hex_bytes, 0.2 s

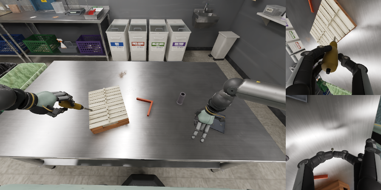R 311 620 304, -19 98 -6, -18 -9 -98, 0, tips 0 -9 129, 23 89 140, 0 5 130, -23 77 145. L -363 433 317, 19 84 50, -46 53 -71, 30, tips 0 19 144, 23 -13 144, 0 -29 146, -23 -13 145. Base. Camera 696, 0 75 66, 100 0 0

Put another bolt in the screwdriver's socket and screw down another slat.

5D683D7C27A0790C50FFF8008008008008008008008008008008008008D16F58648EA9279DAE22800800800800800800800800800800800800800800800
